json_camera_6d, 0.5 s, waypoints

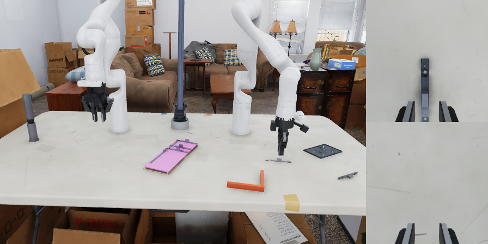R -346 -25 1231, 0 94 34, -99 -4 11, 26. L 417 113 1266, -1 95 32, -20 32 -93, 26. Camera 585, 0 -94 -33
{"right": {"position": [-0.346, -0.025, 1.231], "rotation": [-0.112, 0.335, -0.935, -0.994, -0.037, 0.106], "gripper": 0.026}, "left": {"position": [0.417, 0.113, 1.266], "rotation": [0.979, 0.075, -0.189, -0.203, 0.316, -0.927], "gripper": 0.026}}

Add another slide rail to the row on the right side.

{"right": {"position": [-0.346, -0.025, 1.231], "rotation": [-0.112, 0.335, -0.935, -0.994, -0.037, 0.106], "gripper": 0.026}, "left": {"position": [0.418, 0.140, 1.280], "rotation": [0.979, 0.074, -0.189, -0.203, 0.318, -0.926], "gripper": 0.026}}
